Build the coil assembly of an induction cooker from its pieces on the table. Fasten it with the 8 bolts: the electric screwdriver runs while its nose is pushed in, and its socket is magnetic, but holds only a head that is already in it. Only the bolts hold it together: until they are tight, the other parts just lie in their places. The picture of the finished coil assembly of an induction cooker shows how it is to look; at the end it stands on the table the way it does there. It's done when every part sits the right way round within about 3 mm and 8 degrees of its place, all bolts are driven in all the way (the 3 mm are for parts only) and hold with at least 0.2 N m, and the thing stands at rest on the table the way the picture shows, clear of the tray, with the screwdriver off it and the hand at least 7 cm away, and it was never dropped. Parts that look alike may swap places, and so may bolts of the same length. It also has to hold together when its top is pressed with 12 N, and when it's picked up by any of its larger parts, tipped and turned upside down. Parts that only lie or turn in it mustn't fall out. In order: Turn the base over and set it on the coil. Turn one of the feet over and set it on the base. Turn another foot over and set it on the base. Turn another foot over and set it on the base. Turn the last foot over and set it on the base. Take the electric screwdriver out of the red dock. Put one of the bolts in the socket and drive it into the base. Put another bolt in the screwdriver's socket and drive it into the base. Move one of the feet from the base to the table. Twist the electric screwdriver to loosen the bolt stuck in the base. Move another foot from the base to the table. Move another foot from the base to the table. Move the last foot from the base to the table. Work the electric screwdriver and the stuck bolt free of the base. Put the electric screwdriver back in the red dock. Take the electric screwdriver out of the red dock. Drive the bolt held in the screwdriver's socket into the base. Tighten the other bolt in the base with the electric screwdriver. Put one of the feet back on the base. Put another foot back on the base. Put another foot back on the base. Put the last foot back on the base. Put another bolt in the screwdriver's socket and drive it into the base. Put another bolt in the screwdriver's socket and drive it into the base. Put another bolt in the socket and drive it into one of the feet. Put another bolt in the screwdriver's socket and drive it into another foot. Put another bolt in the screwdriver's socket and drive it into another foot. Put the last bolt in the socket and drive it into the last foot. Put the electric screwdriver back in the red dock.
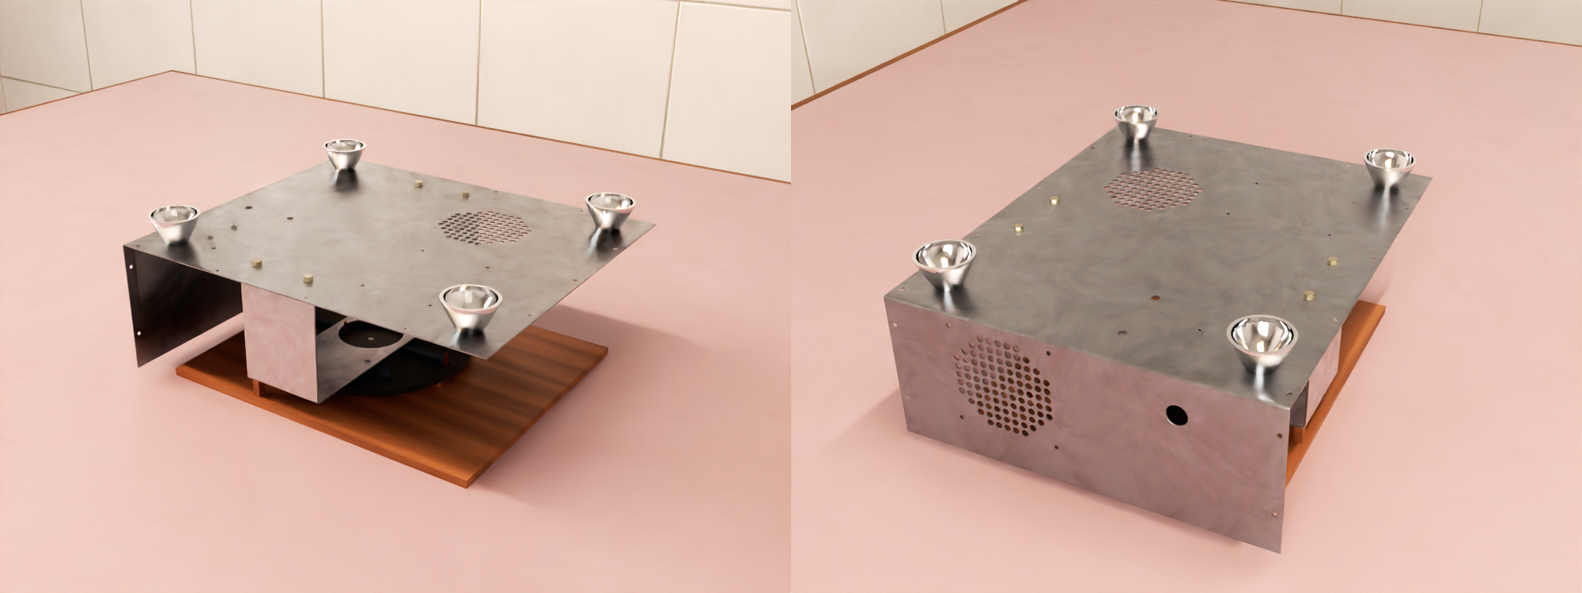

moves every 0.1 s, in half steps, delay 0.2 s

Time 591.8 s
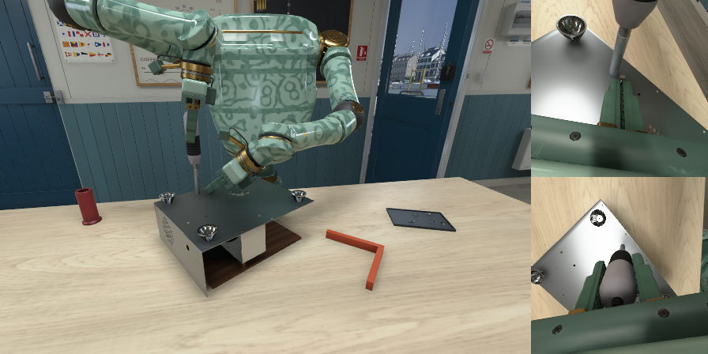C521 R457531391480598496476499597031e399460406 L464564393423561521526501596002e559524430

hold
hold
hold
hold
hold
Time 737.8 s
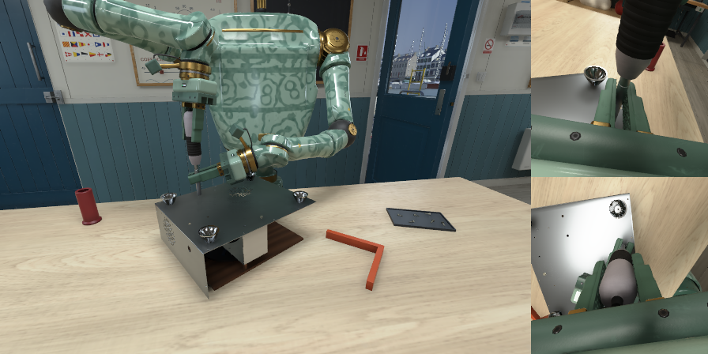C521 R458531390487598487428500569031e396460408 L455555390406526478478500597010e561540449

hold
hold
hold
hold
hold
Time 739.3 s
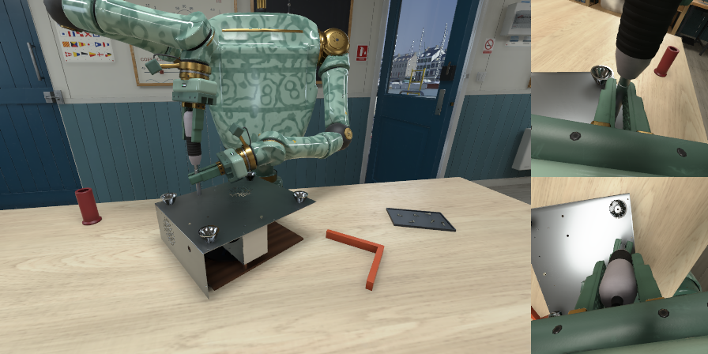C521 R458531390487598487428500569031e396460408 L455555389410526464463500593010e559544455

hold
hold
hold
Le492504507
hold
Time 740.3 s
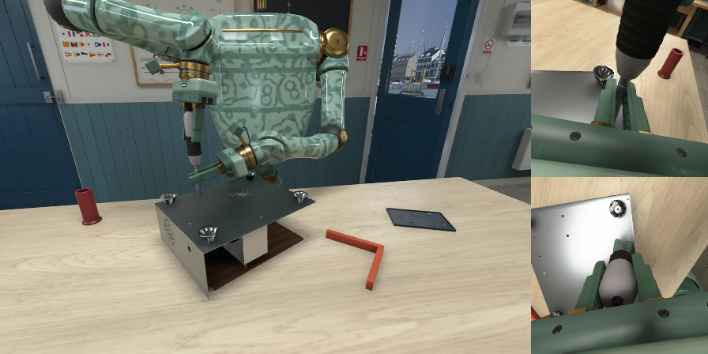C521 R458531390487598487428500569031e396460408 L455555389411526462460500592010e557545458

hold
hold
hold
hold
hold
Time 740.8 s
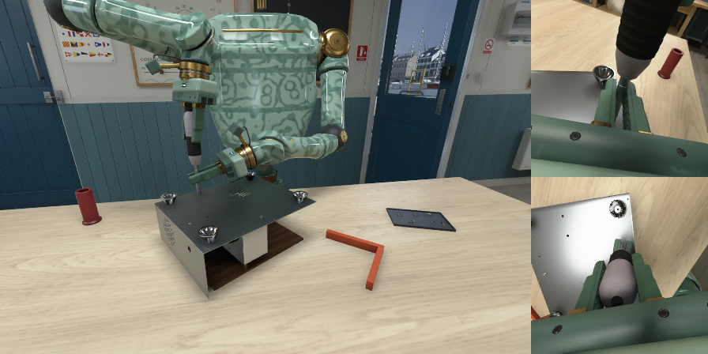C521 R458531390487598487428500569031e396460408 L455555389411526462460500592010e557545458

hold
hold
hold
hold
hold
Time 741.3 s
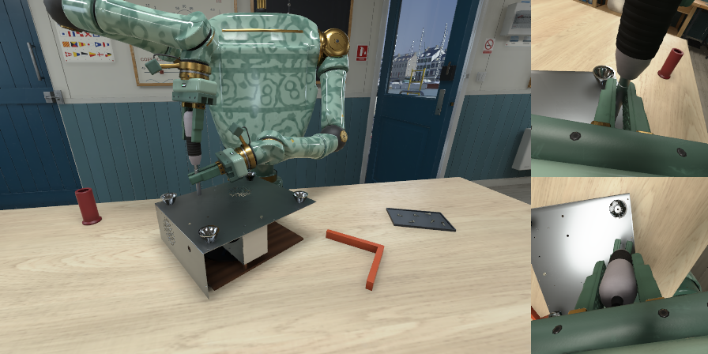C521 R458531390487598487428500569031e396460408 L455555389411526462460500592010e557545458

hold
hold
hold
hold
hold
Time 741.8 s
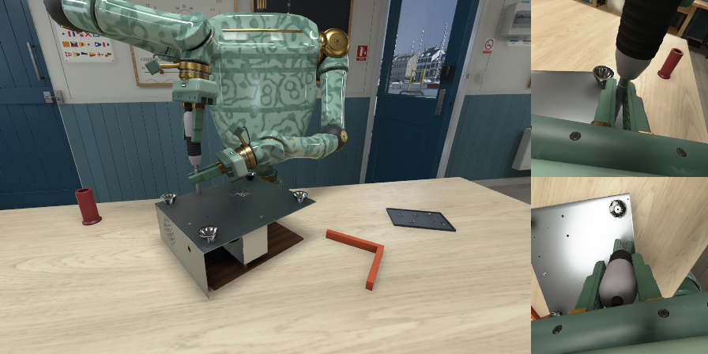C521 R458531390487598487428500569031e396460408 L455555389411526462460500592010e557545458

hold
hold
hold
hold
L500500500
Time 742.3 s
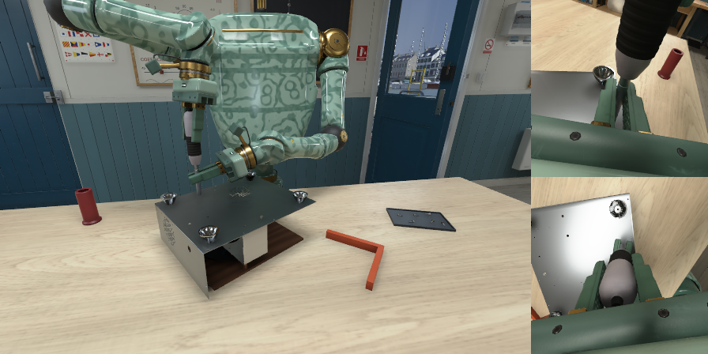C521 R458531390487598487428500569031e396460408 L455555389411526462460500592010e557545458

hold
hold
hold
hold
hold
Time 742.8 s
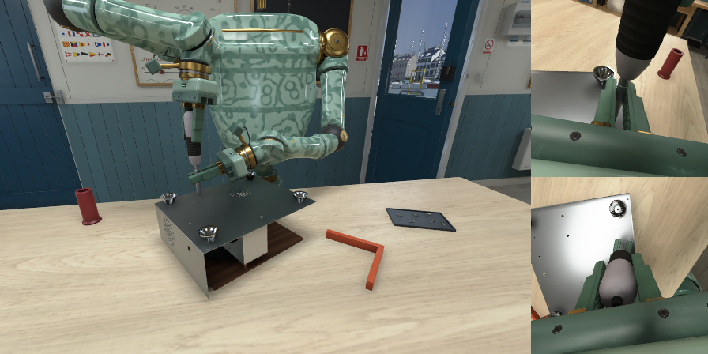C521 R458531390487598487428500569031e396460408 L455555389411526462460500592010e557545458

hold
hold
hold
hold
hold
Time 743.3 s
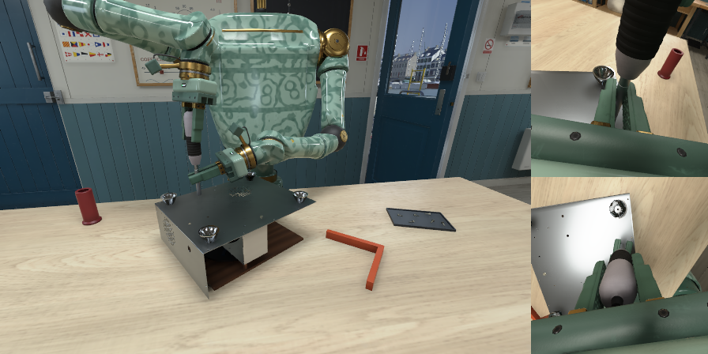C521 R458531390487598487428500569031e396460408 L455555389411526462460500592010e557545458

hold
hold
hold
hold
hold
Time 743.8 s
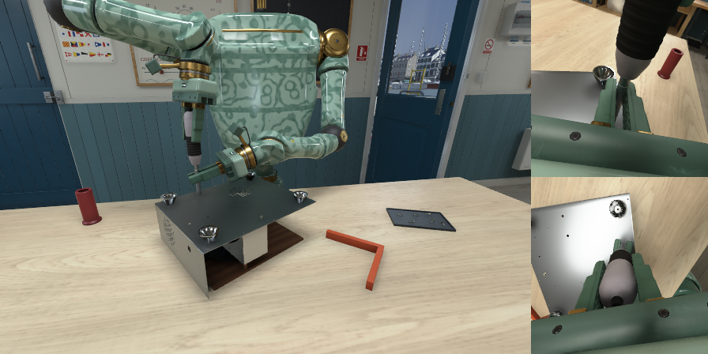C521 R458531390487598487428500569031e396460408 L455555389411526462460500592010e557545458

hold
hold
hold
hold
hold
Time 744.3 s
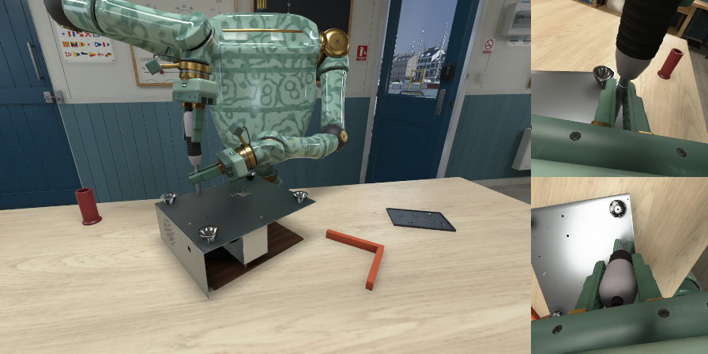C521 R458531390487598487428500569031e396460408 L455555389411526462460500592010e557545458

hold
hold
hold
hold
hold
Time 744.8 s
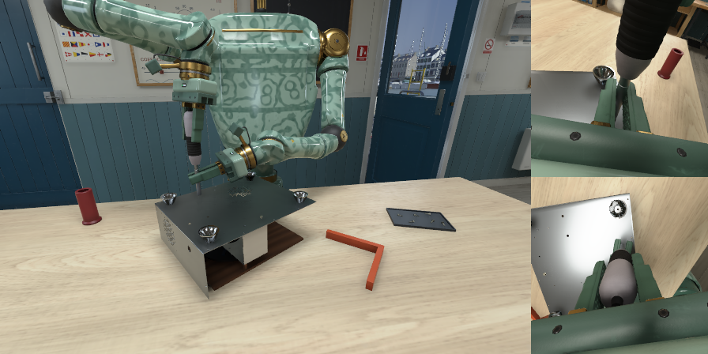C521 R458531390487598487428500569031e396460408 L455555389411526462460500592010e557545458

hold
hold
hold
hold
hold
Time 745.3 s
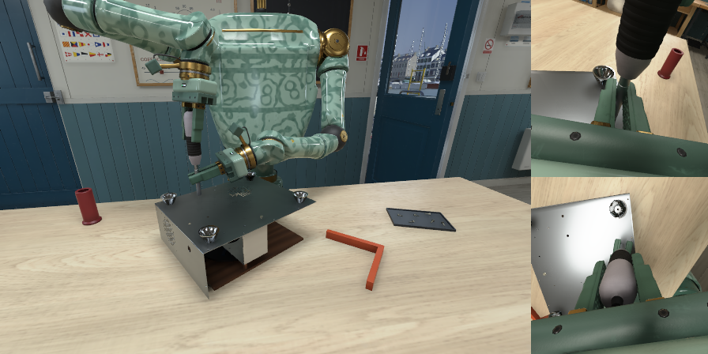C521 R458531390487598487428500569031e396460408 L455555389411526462460500592010e557545458

hold
hold
hold
hold
L500500500500498500500
